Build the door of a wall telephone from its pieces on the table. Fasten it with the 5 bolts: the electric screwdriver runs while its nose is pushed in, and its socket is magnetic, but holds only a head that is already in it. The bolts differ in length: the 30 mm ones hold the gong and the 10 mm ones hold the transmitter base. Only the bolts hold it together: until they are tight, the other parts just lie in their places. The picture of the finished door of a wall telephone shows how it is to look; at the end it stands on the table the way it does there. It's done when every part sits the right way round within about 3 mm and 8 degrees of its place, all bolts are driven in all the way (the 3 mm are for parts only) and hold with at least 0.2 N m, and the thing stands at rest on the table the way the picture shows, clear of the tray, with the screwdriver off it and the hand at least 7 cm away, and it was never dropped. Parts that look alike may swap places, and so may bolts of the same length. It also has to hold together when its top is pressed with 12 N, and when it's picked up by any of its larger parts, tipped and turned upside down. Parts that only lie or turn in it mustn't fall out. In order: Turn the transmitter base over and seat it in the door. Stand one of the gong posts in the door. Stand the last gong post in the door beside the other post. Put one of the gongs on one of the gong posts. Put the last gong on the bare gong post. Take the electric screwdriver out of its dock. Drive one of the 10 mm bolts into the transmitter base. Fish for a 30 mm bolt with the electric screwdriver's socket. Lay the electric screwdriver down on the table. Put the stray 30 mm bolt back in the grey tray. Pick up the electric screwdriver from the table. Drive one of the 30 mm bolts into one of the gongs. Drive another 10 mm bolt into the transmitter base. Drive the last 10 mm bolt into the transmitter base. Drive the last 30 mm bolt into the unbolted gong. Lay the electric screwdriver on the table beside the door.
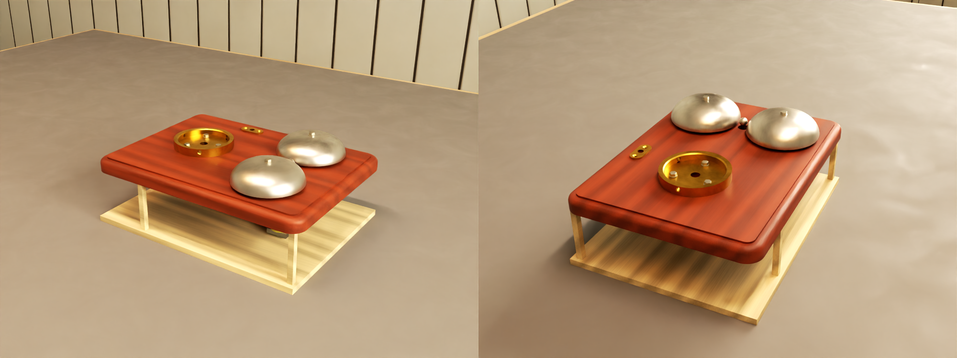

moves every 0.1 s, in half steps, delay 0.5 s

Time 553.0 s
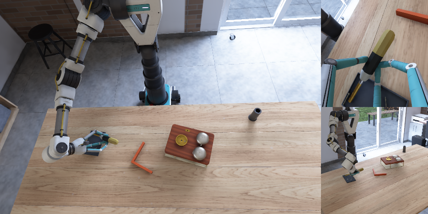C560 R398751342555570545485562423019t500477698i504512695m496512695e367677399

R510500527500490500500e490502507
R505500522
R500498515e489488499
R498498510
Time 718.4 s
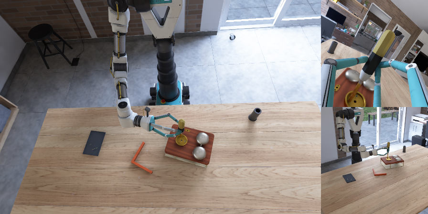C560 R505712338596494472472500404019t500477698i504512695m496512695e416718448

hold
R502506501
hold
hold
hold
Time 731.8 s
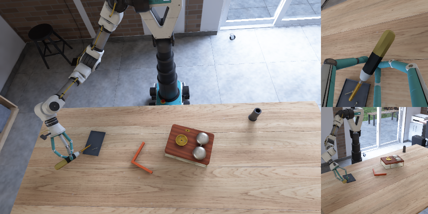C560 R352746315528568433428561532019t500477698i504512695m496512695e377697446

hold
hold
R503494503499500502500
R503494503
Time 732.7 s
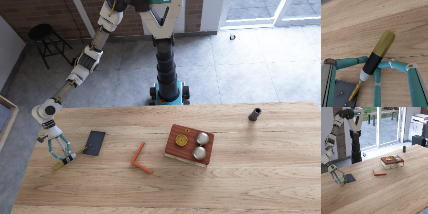C560 R347749315526571434428560536019t500477698i504512695m496512695e377694442

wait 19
R504496506500502500500
R506498511500504500500
R508500517500506500500
R509500519499508502500
R509500519497508501500
R508500517
R506498511498504499500
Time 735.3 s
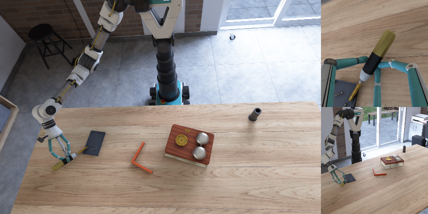C560 R347750315525571434428560536019t500477698i504512695m496512695e377695442

hold
hold
hold
hold
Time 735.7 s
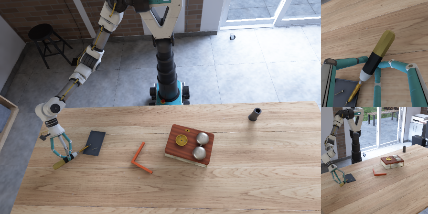C560 R348751317522570433430559539019t500477698i504512695m496512695e378698447

R503494503499500502500
hold
hold
hold
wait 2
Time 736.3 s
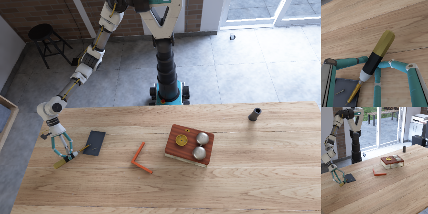C560 R348751318522570432430560540019t500477698i504512695m496512695e378699448

hold
R505494504497502501500
R508492506494502504500
R515492511493504506500
R518492515
R520494518
R520494518
R520496518
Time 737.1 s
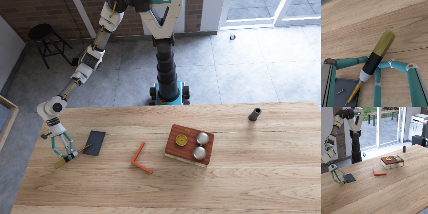C560 R348751318521570432430560540019t500477698i504512695m496512695e378699449

R518496517
R516496514
R514496513
hold
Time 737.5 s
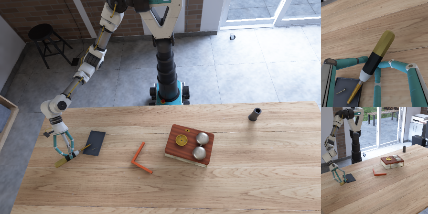C560 R350750319518569430429559539019t500477698i504512695m496512695e380702453

R507496508
hold
hold
hold
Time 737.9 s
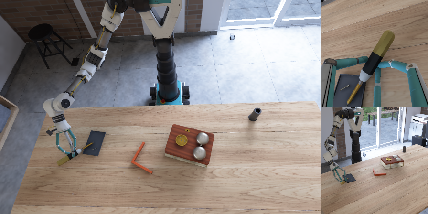C560 R353750322518569429429559539019t500477698i504512695m496512695e380704456

hold
hold
hold
hold
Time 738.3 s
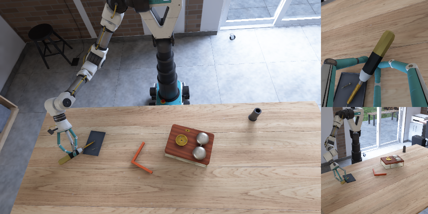C560 R354750323518569430429559539019t500477698i503512695m496512695e381705458

hold
R504494502
R507494499497494501500
R511494494495488502500
R517494488495478502500
R518496489497476501500
R520496496499480502500
R519496507500486500500
R521494516
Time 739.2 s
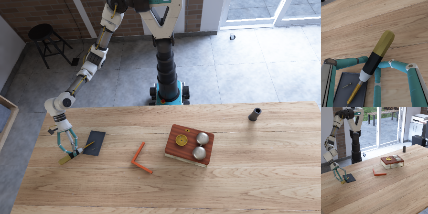C560 R354750322519568429429559538019t500477698i504512695m496512695e381705458

R519494520
R517494521
R514494517
R511496514
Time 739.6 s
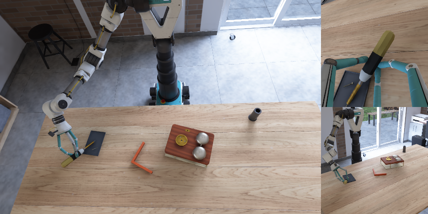C560 R357750321527567431424559528019t500477698i504512695m496512695e379702454

R508496510
hold
hold
hold
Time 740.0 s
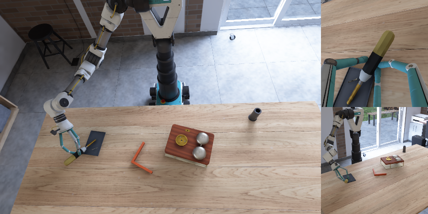C560 R360750323529567432424559527019t500477698i504512695m496512695e379703457

hold
hold
hold
hold
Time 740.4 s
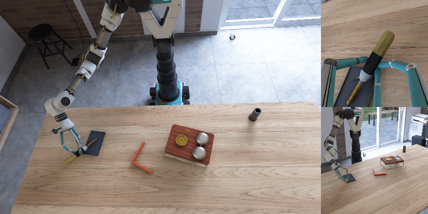C560 R361750325529567432424559527019t500477698i504512695m496512695e379704459

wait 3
R506496501497496501500
R510496498497490501500
R517496492497482501500
R521494488499476502500
R525494485499472502500
R524494487499470502500
R521494492500472500500
R516494499498480499500
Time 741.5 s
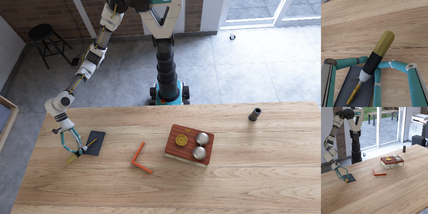C560 R362750325530567432423559525019t500477698i503512695m496512695e379704458

R507494510500496500500
R494494522500512500500
R486494531500524500500
R484496535498528499500
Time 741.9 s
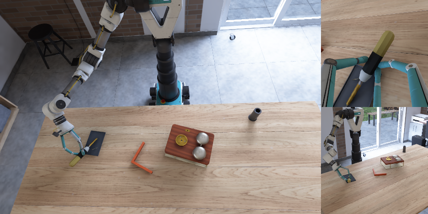C560 R366751322539567437420559514019t500477698i504512695m496512695e377700452

R484496535498530499500
R486496535499530502500
R487494534499528502500
R490494531499526502500e510518546
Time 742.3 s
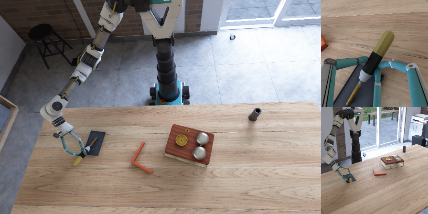C560 R367751323543567439420559509019t500477698i504512695m496512695e377699451

R493494525498520499500
R495494520498516499500
R498494514
hold
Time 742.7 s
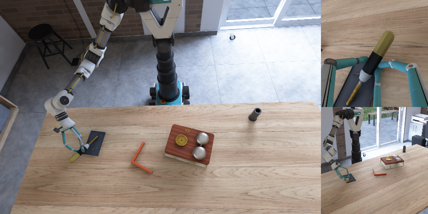C560 R364751328532567433422559522019t500477698i504512695m496512695e378704461

R502496505500502500500
hold
hold
hold
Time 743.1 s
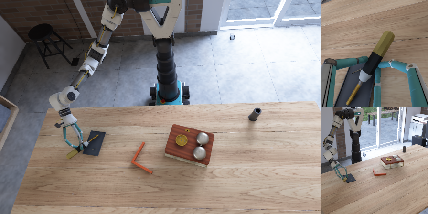C560 R361750332523567429426559531019t500477698i504512695m496512695e380707468

hold
hold
hold
hold
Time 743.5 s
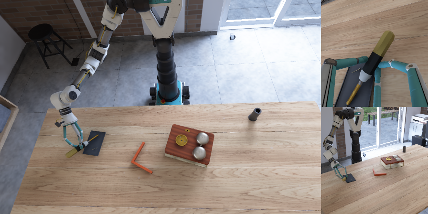C560 R361750332522567429427559533019t500477698i504512695m496512695e381707469

R504494500497496501500
R508496497497492503500
R511496494497488503500
R512496492497486503500
R511496494499486502500
R511496494500484500500
R512494492500484500500
R512494492498484499500
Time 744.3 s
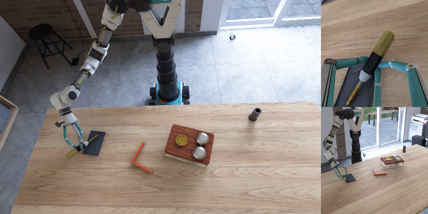C560 R362750332523566429425559531019t500477698i504512695m496512695e380707469

R514494493497486501500
R513494495499486502500
R513494495499486502500
R514494493500484500500
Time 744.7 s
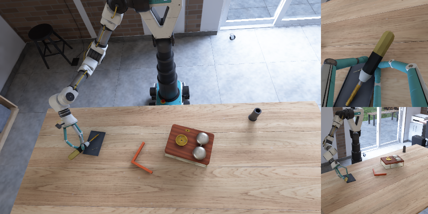C560 R364750331529566431423559524019t500477698i504512695m496512695e379706467

R514496493500484500500
R514494493500484500500
R513496495500486500500
R513494495500486500500
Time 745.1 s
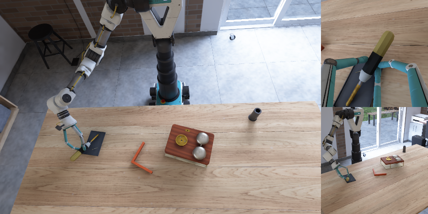C560 R365750329534566433421559518019t500477698i504512695m496512695e377704464

R515496496500486500500
R513494495498486499500
R513496500500488500500
R511494505
